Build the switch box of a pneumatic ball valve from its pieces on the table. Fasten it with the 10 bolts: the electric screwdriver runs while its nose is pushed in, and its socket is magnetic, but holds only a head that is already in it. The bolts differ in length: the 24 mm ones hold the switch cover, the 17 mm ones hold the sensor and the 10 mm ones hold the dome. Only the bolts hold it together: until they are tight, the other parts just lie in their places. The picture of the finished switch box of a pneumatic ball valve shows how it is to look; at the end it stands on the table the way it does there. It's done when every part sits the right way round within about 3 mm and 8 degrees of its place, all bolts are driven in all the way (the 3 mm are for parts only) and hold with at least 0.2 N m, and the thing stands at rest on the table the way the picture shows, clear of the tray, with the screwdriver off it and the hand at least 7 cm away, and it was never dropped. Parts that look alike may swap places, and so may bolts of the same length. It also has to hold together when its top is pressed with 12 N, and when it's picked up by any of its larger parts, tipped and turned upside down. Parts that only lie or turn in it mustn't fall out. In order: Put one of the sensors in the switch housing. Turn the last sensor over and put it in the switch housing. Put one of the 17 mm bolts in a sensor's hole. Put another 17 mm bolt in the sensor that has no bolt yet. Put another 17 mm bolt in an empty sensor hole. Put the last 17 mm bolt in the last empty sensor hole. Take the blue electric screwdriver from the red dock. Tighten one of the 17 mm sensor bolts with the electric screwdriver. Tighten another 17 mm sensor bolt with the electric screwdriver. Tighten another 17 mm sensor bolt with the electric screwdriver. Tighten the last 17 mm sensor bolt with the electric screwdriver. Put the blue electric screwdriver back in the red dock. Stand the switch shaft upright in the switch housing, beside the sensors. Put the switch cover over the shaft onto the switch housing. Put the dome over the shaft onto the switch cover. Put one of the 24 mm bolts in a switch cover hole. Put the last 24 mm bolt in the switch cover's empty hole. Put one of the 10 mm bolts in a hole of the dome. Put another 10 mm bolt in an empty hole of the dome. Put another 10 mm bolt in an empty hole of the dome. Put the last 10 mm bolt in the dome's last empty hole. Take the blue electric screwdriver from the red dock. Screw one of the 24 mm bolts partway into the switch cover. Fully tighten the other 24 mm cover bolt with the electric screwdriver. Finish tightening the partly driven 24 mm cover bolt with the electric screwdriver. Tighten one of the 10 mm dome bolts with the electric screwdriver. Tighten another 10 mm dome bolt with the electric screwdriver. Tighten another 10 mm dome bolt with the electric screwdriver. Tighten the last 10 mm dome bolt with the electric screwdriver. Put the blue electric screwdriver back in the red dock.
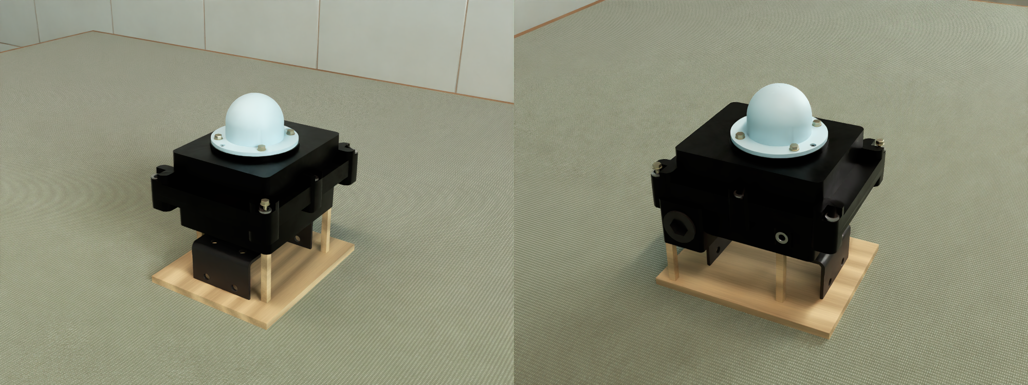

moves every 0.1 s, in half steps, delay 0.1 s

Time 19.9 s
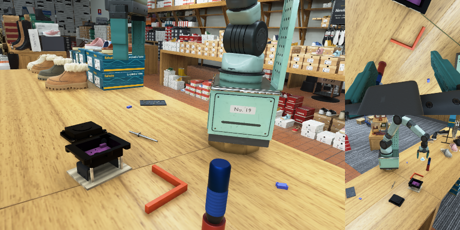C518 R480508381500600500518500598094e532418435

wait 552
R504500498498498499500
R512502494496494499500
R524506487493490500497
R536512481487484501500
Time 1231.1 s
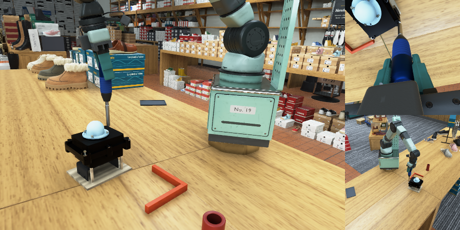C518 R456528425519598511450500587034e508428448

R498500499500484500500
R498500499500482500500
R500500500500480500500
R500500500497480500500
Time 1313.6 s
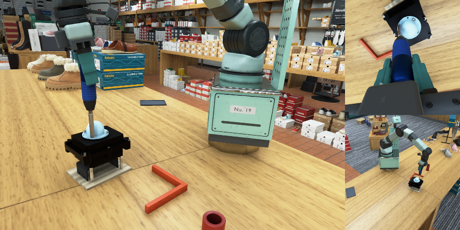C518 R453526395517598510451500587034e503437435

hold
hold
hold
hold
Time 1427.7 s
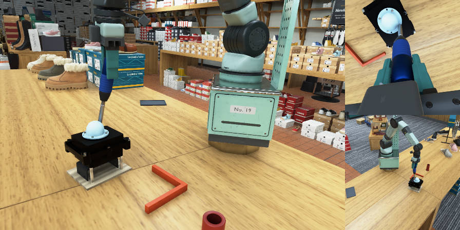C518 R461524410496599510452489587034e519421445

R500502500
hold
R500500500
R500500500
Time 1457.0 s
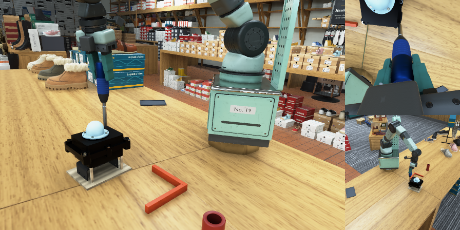C518 R453528424508598518409500542034e507428451

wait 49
R502500501
R506502502
R508502503
R508502503
R507502505
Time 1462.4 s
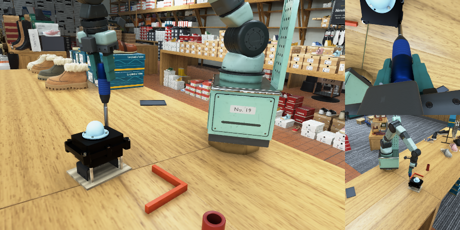C518 R454529425508598518409500542034e507427451

hold
R500500500
hold
R501502498
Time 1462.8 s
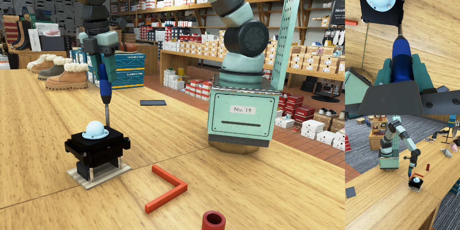C518 R454530425508598518409500542034e507427451

hold
R500502500
hold
R500500500
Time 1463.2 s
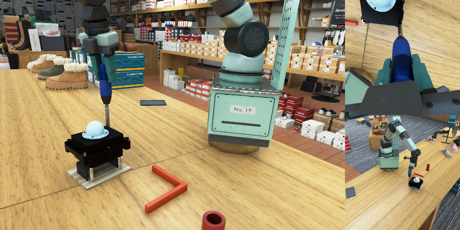C518 R454530425508598518409500542034e507427451

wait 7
R500498500
hold
R500500500
hold
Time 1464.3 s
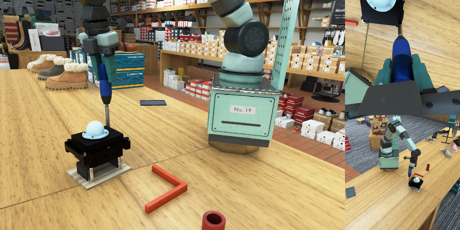C518 R454530425508598518409500542034e507427451

hold
hold
hold
R502500501
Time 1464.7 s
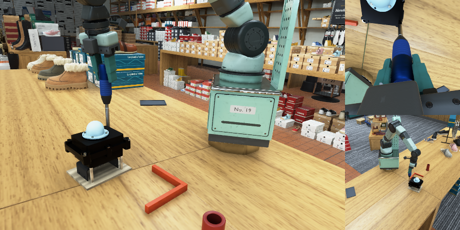C518 R454530425508598518409500542034e507427451

hold
hold
R499500502
hold
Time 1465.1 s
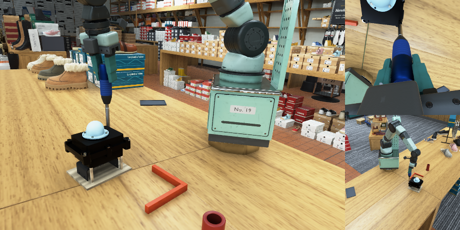C518 R455530425508598518409500542034e507427451

hold
R498498499
R500498497
R500500497
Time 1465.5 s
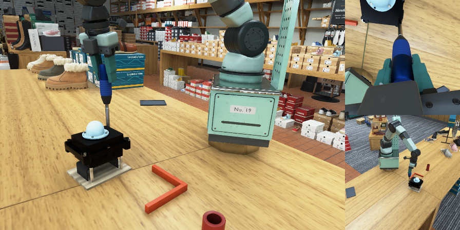C518 R454530425509598518409500542034e507427451

hold
R500500500
hold
R500502500
hold
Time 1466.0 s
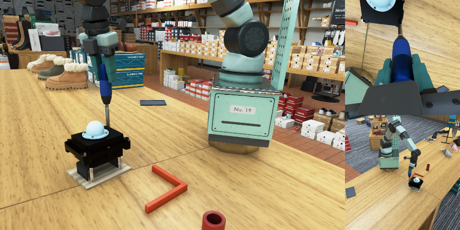C518 R454530425508598519409500542034e507427451

hold
hold
hold
hold
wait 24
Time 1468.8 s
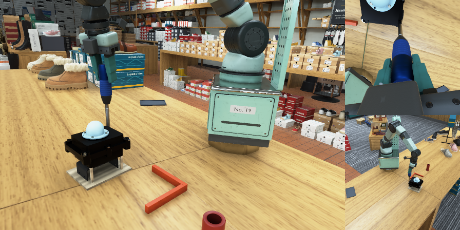C518 R454530425508598519409500542034e507427451

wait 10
R500504500
hold
R500506500
hold
R501506498
R501506498
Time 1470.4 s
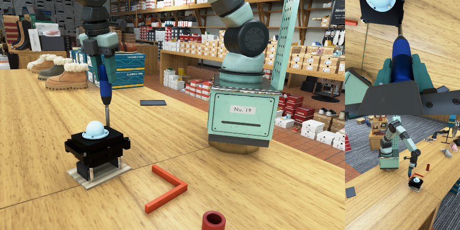C518 R454530425508598519409500542034e507428451

hold
R498506499
hold
hold
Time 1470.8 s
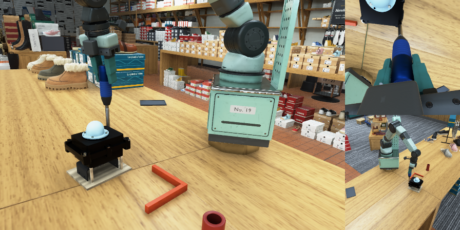C518 R454531425508598519409500541034e507428451

hold
R501506498
hold
hold
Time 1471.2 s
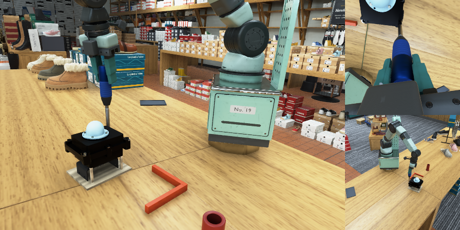C518 R454531425508598519409500542034e507428451

R500506500
hold
hold
hold
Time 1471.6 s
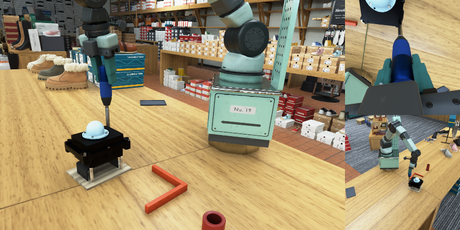C518 R454531425509598519409500542034e507428451

hold
hold
hold
hold
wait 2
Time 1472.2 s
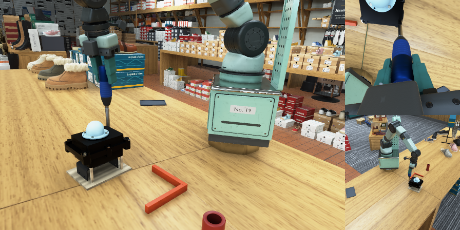C518 R454531425508598519409500542034e507428451

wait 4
R500502500
R500498500
R500498500
hold
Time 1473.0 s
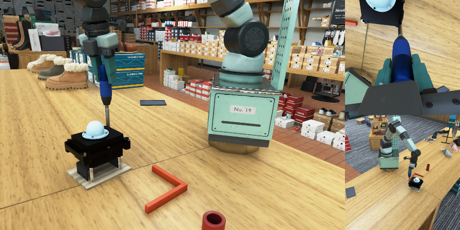C518 R454530425509598519409500542034e507428451

hold
hold
hold
hold
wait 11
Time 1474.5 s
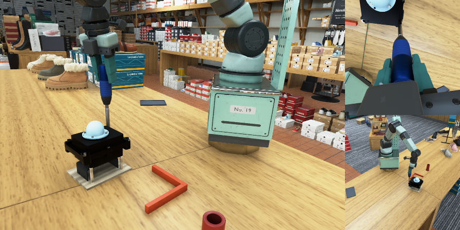C518 R454530425508598519409500542034e507428451

hold
hold
hold
hold
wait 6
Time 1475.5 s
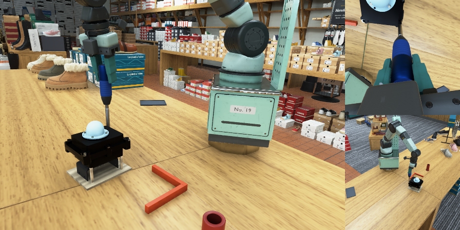C518 R454530425508598519409500542034e507428451

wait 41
R501500498
R501498498
R498494499
R498490499
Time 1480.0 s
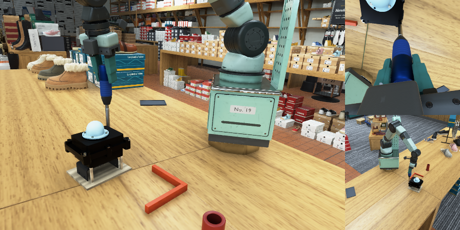C518 R455530425508598519409500542034e507427451

R498484499
R500478500
R503476500
R505472496
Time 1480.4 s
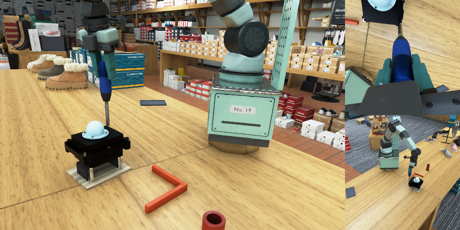C518 R454528425508598518409500541034e508427451

R508472489
R516474477
R524480466
R530490455
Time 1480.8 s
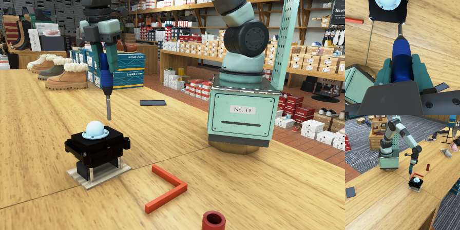C518 R456522422508598518409500542034e511424451

R529496445
R524498436
R515498434
R504498432
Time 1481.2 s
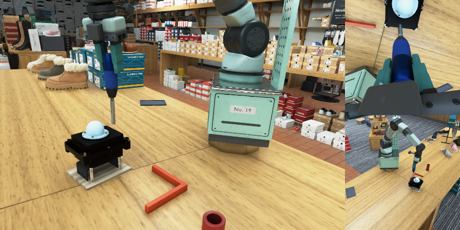C518 R463521409508598518409500542034e513424446

R497498432
R487500432
R480500434
R473498444
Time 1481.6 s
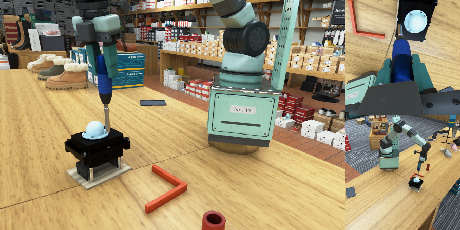C518 R461521395508598519409500542034e509430439

R469498451
R466500458499500502500
R464502465
R468504472
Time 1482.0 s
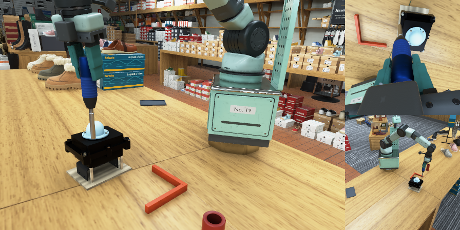C518 R456521386508598518409500542034e504438431

R476508483
R484516488
R489522495
R494522498
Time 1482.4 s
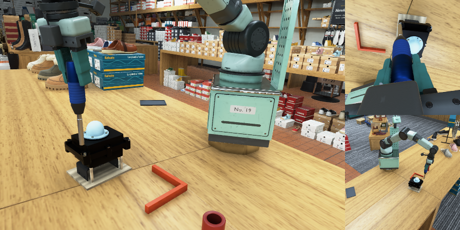C518 R450524381508598518409500542034e501444427

R498518499
R501514498
R501510498
hold
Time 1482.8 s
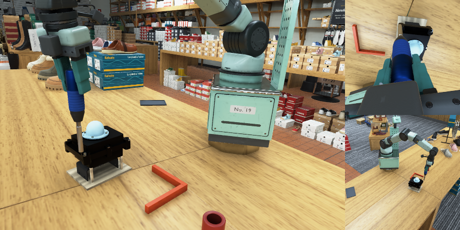C518 R450528381508598518409500542034e500446427

hold
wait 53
R500500503
R502502504
R503502507
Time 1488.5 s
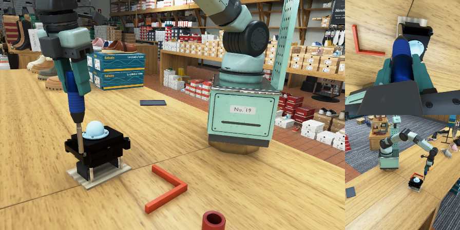C518 R450528381508598518409500542034e500446427

R503502507
R503502507
R504502505
R504502505
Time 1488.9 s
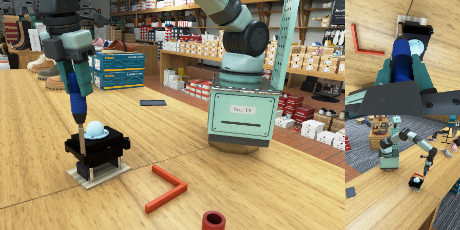C518 R451529383508598518409500542034e500445428

R502502504
R500502503
hold
hold
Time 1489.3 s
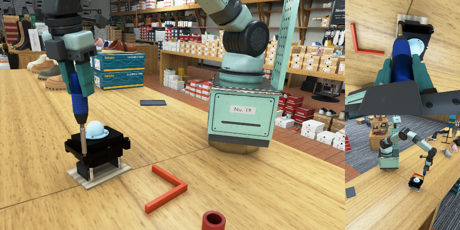C518 R451530383508598518409500542034e500445428

R500502500
hold
R500500500
hold
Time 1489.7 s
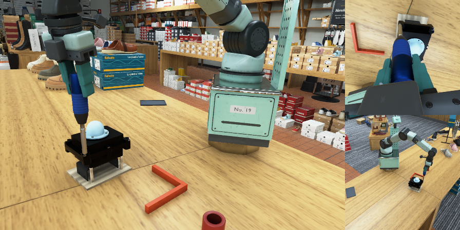C518 R451530383508598518409500542034e500445428

hold
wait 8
R498500499
hold
hold
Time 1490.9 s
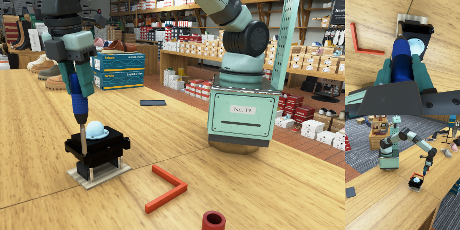C518 R451530383508598518409500542034e500445428

R501500498
hold
R502500501
hold
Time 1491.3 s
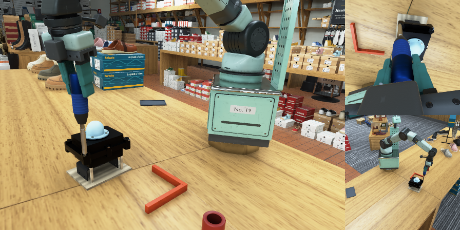C518 R451530383508598518409499542034e500445428

R500500503
R499500502
hold
hold
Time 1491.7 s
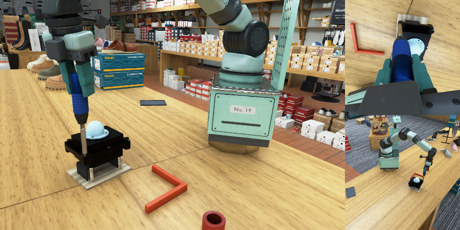C518 R451530384508598518409500542034e500444428

R498500499
hold
R500500500
hold
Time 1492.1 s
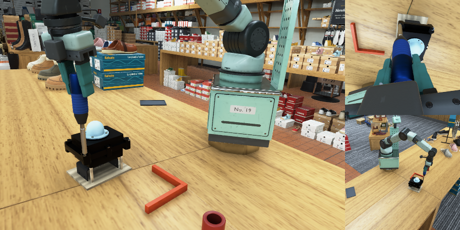C518 R451530383508598518409500542034e500445428

hold
hold
hold
R500502500
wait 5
Re506498492
hold
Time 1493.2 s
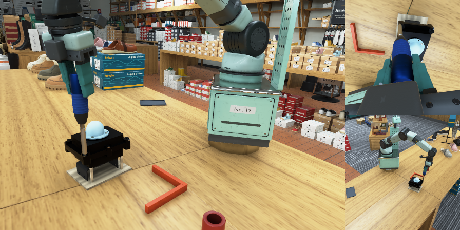C518 R451530383508598518409500542034e500445428

hold
hold
hold
hold
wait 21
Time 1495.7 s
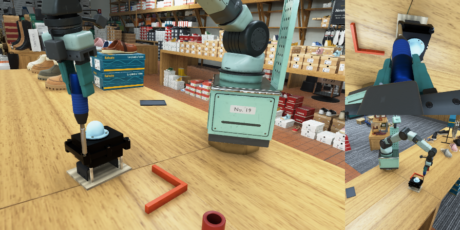C518 R451530383508598518409500542034e501445427

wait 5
R500504500
hold
R500504500
R500506500
hold
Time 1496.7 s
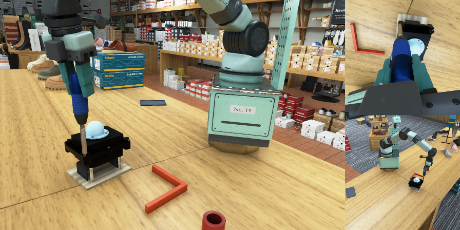C518 R451530383508598518409500542034e501445427

R500508500
hold
R500508500
hold
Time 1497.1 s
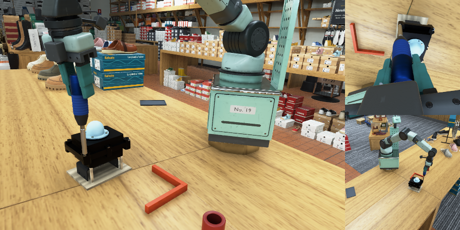C518 R451531383508598518409500541034e501445427

hold
R499506502
hold
hold
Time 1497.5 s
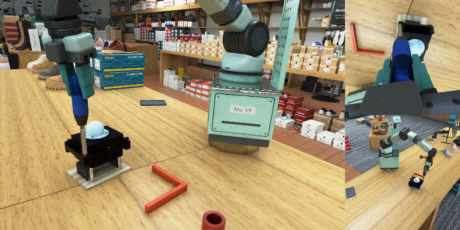C518 R451531383508598518409500542034e500445427

R500508500
hold
hold
hold
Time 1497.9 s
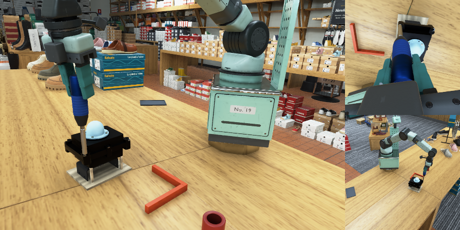C518 R451531383508598518409500542034e500445427

hold
hold
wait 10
R500504500
R500500500
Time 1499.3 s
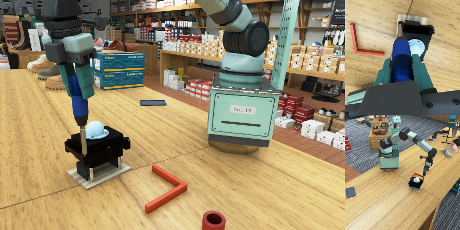C518 R451531383508598518409500542034e500445427

R500498500
hold
hold
hold
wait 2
